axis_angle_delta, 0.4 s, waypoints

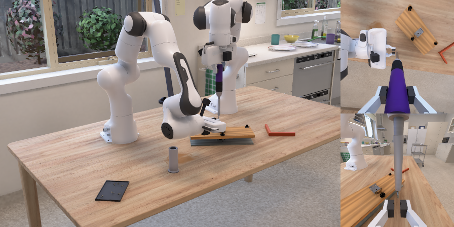R 511 -140 173, -8 99 -9, 100 8 0, 10. L 510 -119 400, -1 1 -100, -17 98 1, 30. Camera 1762 -1279 768, -77 55 -31, 59 81 -2

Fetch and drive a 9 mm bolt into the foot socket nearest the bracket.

right position: 0.0 -1.2 0.2; rotation: -0.92 -0.26 -0.30 0.1; gripper: 1.0
left position: -0.6 0.6 0.0; rotation: 0.00 0.00 1.00 2.5; gripper: 0.0
